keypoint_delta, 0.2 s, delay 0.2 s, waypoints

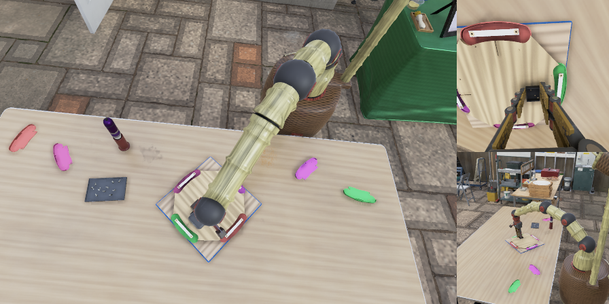R -39 911 182, -14 98 14, -69 0 -72, 32. Base. Camera 959, 7 89 45, 100 -8 0

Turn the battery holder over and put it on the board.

R501504500492500493507500508 B500500500
